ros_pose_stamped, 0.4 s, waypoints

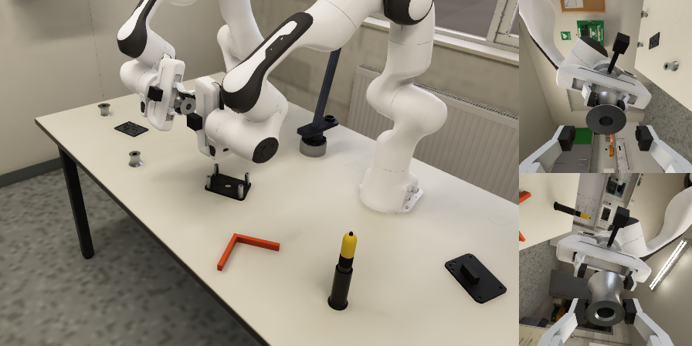R 559 -19 335, 0 100 0, -31 0 95, 38. L 560 43 336, 0 -100 0, 0 0 -100, 68. Camera 1164 944 818, -58 -62 -53, -74 67 4
right_pose: {position: {x: 0.5595, y: -0.0189, z: 0.3347}, orientation: {x: -0.111, y: 0.698, z: 0.699, w: 0.110}}
right_gripper: {position: 0.0385}
left_pose: {position: {x: 0.5600, y: 0.0430, z: 0.3358}, orientation: {x: -0.002, y: -0.708, z: 0.706, w: 0.000}}
left_gripper: {position: 0.0680}

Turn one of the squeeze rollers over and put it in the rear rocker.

right_pose: {position: {x: 0.5595, y: -0.0189, z: 0.3352}, orientation: {x: -0.111, y: 0.697, z: 0.700, w: 0.111}}
right_gripper: {position: 0.0285}
left_pose: {position: {x: 0.5596, y: 0.0202, z: 0.3345}, orientation: {x: -0.002, y: -0.708, z: 0.706, w: 0.000}}
